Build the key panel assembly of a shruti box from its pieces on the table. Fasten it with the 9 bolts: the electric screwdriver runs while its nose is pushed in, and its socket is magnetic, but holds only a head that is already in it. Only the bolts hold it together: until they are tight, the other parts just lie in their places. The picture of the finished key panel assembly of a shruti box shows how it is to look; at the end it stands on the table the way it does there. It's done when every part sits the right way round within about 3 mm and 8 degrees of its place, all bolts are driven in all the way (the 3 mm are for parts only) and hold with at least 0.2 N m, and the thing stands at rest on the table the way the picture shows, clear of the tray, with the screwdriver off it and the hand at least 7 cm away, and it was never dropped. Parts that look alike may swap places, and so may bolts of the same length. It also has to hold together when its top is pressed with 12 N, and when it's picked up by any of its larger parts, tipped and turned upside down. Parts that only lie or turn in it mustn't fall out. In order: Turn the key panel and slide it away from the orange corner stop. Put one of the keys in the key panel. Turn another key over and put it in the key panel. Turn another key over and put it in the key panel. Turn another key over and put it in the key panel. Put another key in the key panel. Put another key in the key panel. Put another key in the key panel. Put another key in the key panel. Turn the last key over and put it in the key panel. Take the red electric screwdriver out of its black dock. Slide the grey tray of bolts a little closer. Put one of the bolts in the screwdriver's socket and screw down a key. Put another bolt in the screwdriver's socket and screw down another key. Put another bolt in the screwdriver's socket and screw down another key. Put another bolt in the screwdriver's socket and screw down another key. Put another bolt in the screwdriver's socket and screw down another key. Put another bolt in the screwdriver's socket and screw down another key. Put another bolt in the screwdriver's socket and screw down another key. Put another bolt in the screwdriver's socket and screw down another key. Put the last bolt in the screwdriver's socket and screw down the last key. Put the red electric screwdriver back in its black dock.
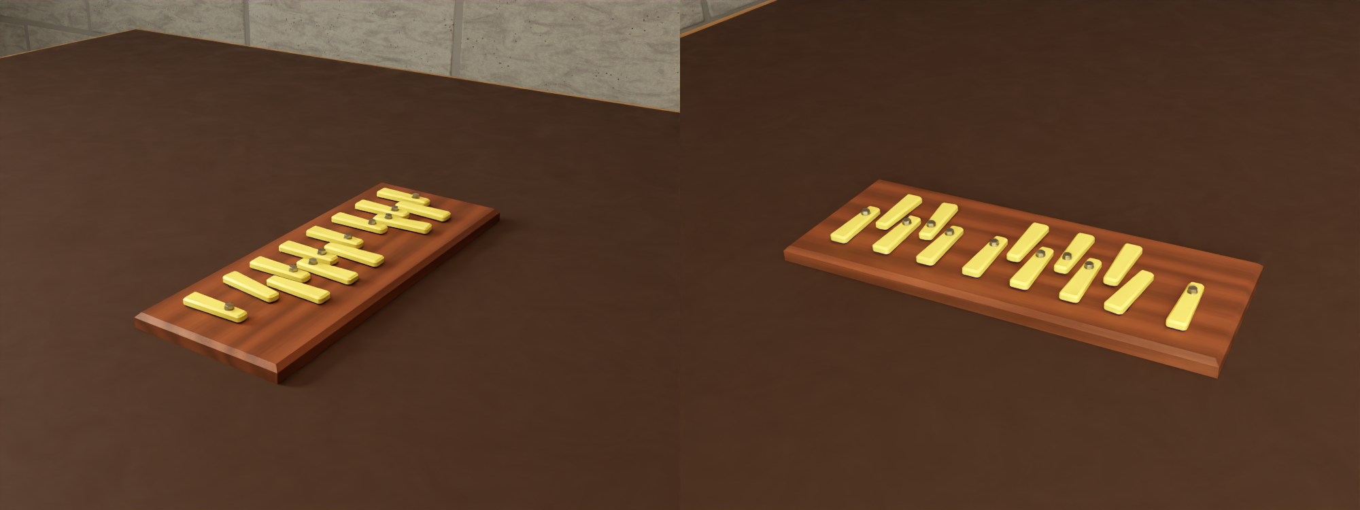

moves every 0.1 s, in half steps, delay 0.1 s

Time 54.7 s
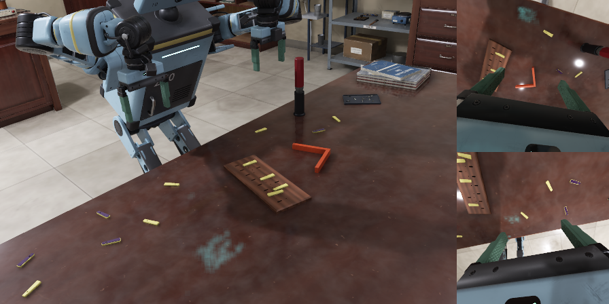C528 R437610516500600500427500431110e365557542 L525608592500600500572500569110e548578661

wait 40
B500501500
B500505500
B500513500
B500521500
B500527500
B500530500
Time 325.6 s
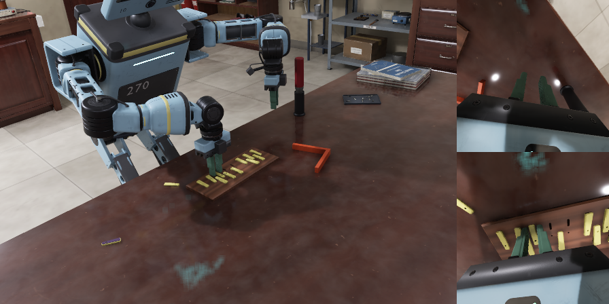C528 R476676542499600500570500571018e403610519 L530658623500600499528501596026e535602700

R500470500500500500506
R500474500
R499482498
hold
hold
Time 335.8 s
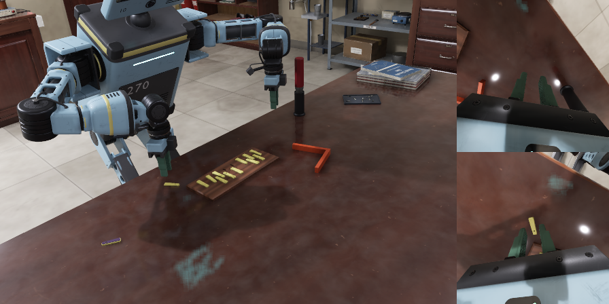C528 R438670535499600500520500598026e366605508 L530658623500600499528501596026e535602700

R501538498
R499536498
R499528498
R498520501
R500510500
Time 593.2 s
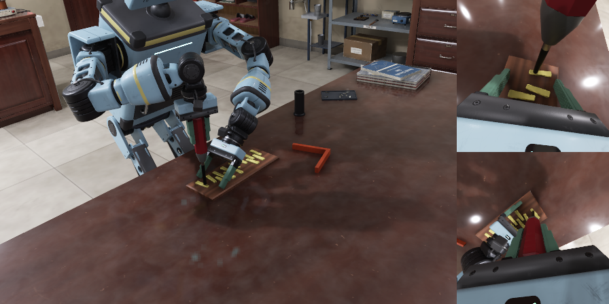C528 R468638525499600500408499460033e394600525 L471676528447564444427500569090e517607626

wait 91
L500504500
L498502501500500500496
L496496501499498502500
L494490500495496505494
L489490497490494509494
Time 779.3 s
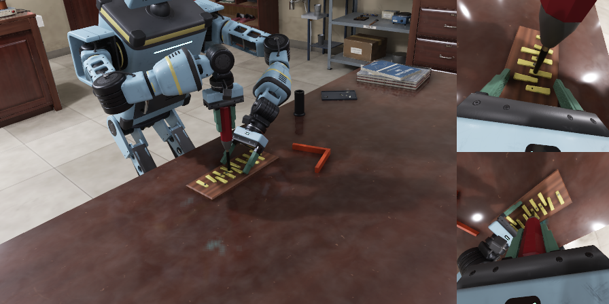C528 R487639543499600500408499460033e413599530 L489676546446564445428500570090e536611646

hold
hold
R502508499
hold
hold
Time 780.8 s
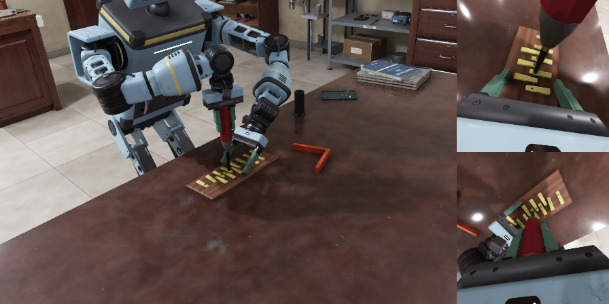C528 R487639543500600500408500460033e412599530 L489676546446564445428500570090e536611646

hold
hold
hold
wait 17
R501504498
R499500498e498488499
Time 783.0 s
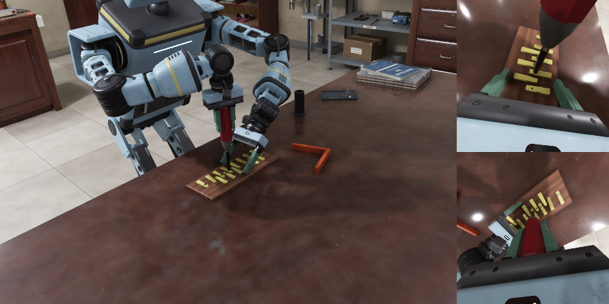C528 R487639543500600500408500460033e413600531 L489676546446564445429500570090e536611646

R499494498
R500488500e499478498 L501510502
R504480501 L501508504
R507468504 L504502507
R513464509e514468504 L509492510
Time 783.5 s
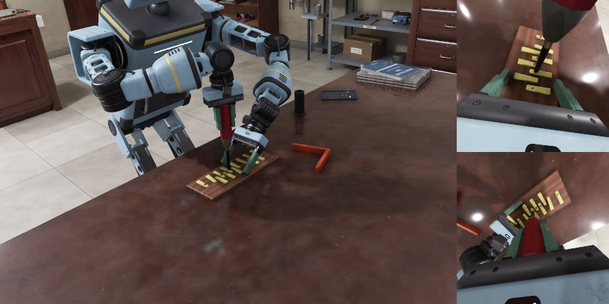C528 R487637543499600500408499460033e413597530 L490676546446564445429500570090e536611646

R516466514e514458506 L514478515502502499503
R519464517 L522466527501504498500
R524460518 L534460538503508495492
R525464522 L544474554507512494500
R524464520e523470516 L553480564508516492487
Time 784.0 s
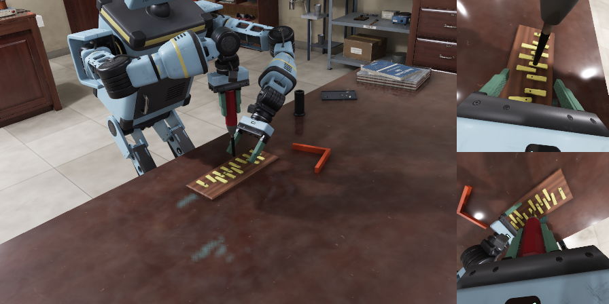C528 R492627547499600500408499460033e418589533 L496669554446567449432500573085e541605651

R522464521 L560488574511522489500e526472547
R519466522 L566488579513524486495
R518468520e517470516 L573488581510524485500
R514476515e513468515 L571494584510524485494
R511480509 L573488581510524485500
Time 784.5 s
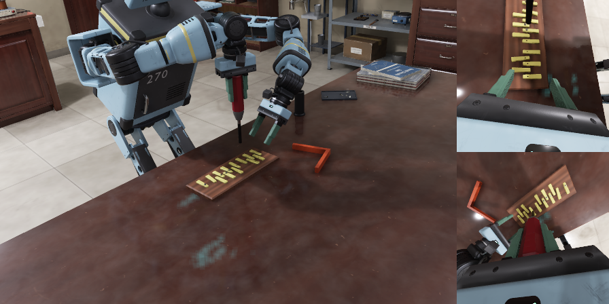C528 R498619553499600500408499460033e424581538 L514665575447578467447500585068e548598665

R506490507 L572486578510524485495
R502500501 L570494580510524483500
L571488576507522481495
L572488578508516483500
L570488578508504485495
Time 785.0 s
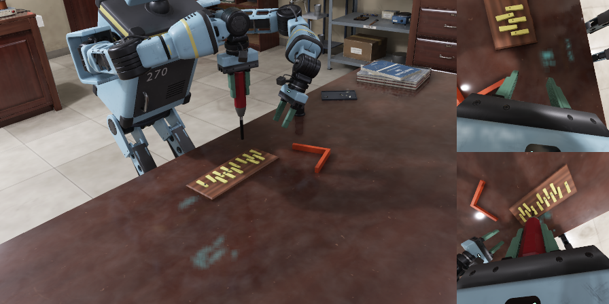C528 R499617554499600500408499460033e426578539 L532662594454587482465501594058e552591677

L571488574506482486500
L572488571506462486494
L572488571507444488500e499474585
L574488571509432489495
L572488571509426489500
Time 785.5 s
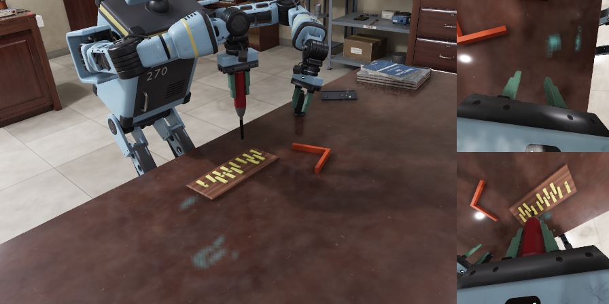C528 R499617554499600500408499460033e426578539 L554658617472593478438500579042e553586698

L569492574510426491495
L565492575510426493500
L561498583513424496495e483512567
L554504589514424498500
L549510594514424498495
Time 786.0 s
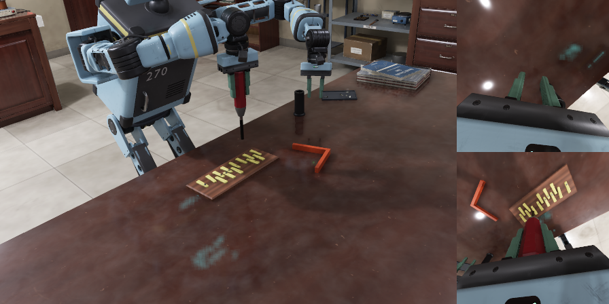C528 R499617554499600500408499460033e426578539 L570657635493597476404499526032e550584719

L539514595513426501500
L529520598513426503494e476528556
Re498496501 L529518598513426503500
L530516600512424505495e477520544
Re498492501 L528516600510424507500
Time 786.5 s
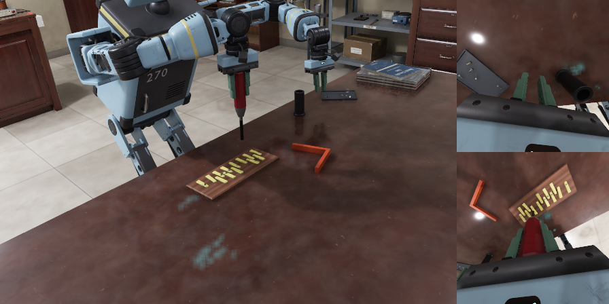C528 R499616554499600500408499460033e426579539 L582661664505599489413499450016e543590735

L524524599511428509496e479524535
L527522582508436508500
L524532572507444509500
L517528547504460505500
L507530531503476503500
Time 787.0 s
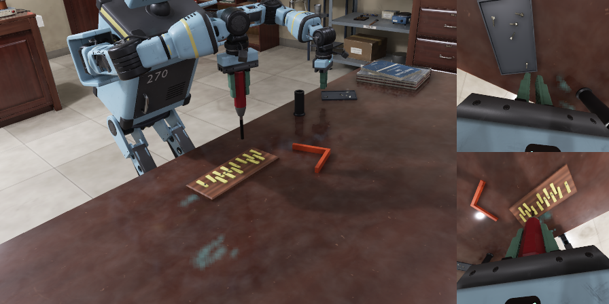C528 R499617554499600500408499460033e426578539 L588668687500600499458499409012e538594743

L502524514502490501500
L501516504500496500503
L499506498500500500500
hold
L500500500500502500496
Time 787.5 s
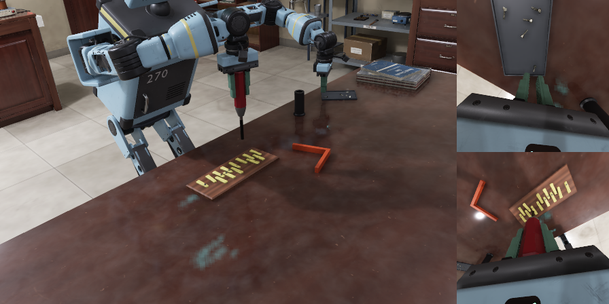C528 R499617554499600500408499460033e426578539 L589672690499600500465500406015e538595743

hold
hold
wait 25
L500502500500498500500
L504504499
L508510498499498498500
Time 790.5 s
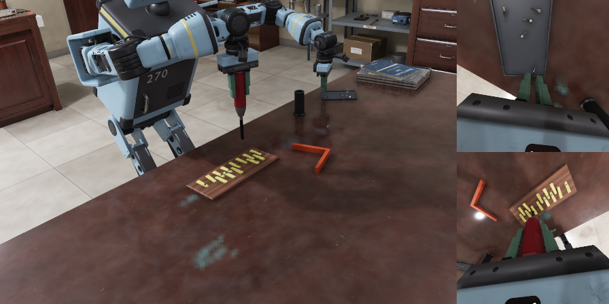C528 R499617554499600500408499460033e426578539 L589673690499600500465499406011e538595743

L509516495499498498500
L510520497500496500500
L508522498
L506520498500498500500
L502516499
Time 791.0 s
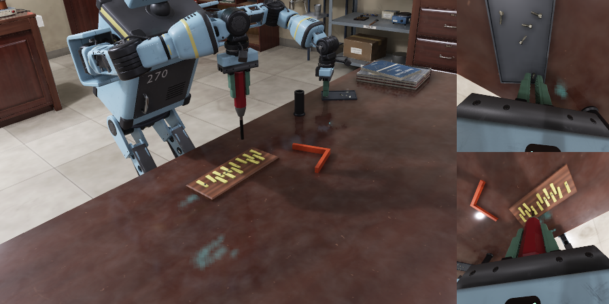C528 R499617554499600500408499460033e426578539 L591677689499600500467500406011e540595740

L500510500
L500506500
hold
hold
L500502500500500500489
hold
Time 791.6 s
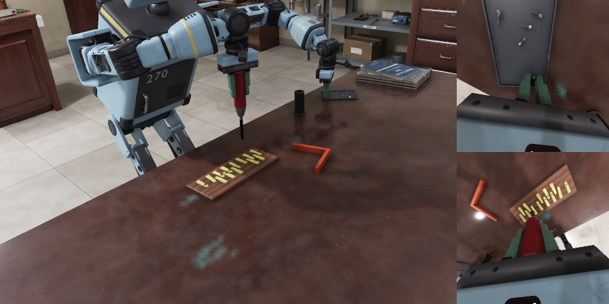C528 R499617554499600500408499460033e426578539 L592680689500600500468500405011e541595739

hold
hold
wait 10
L502502499
L506500498
L512500499
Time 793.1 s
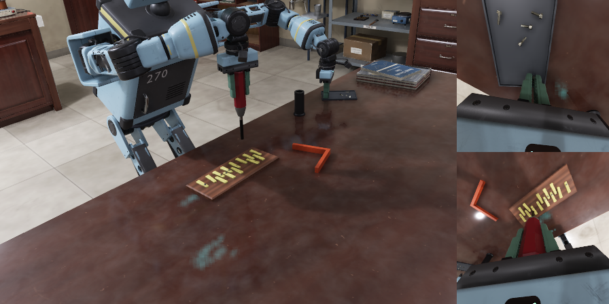C528 R499617554499600500408499460033e426578539 L592680689499600500468500405006e541595739

L512500499500500500514
L508500500500500500505
L504500501
L499500502
L492500502
